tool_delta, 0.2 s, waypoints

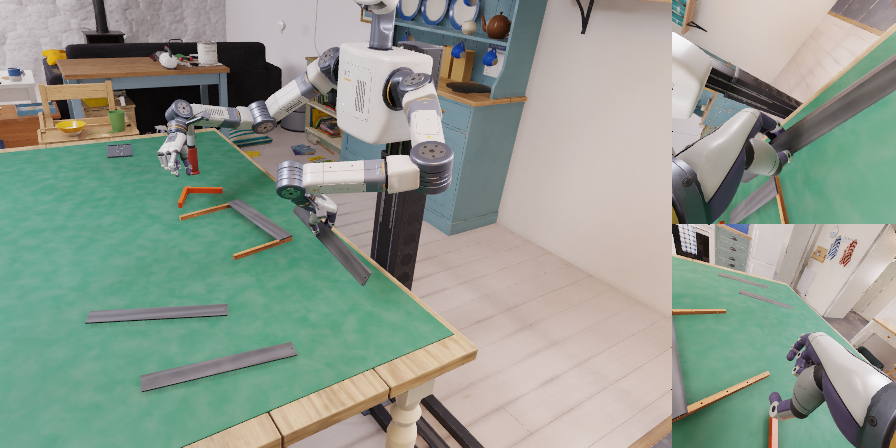R -450 608 1438, 24 94 -24, -19 -20 -96, 35, tips 16 11 117, 15 80 111, 6 43 74, -10 40 66, -21 39 60. L -8 619 1131, -12 96 24, -78 6 -62, 0, tips 17 -43 122, 24 -58 125, 6 -58 125, -10 -43 56, -22 -42 51. Base. Camera 733, 3 46 89, 100 -6 0

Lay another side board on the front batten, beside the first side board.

R520501486495510516499t499501495i500500500m500500500r500500500l500500500 L452507502500485487500t501481491i498511496m499508496r500500500l500500500 B500500500
